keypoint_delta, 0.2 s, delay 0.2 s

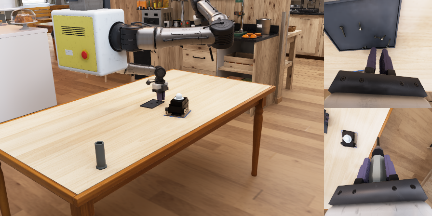R 225 244 1796, 25 91 34, 97 -24 -7, 30. L -26 693 2088, 3 100 -4, 75 0 66, 12. Base. Camera 733, -1 34 94, 100 3 0

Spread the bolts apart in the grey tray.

R500499500530493498471507502 L517511511501500498500500500 B500500500
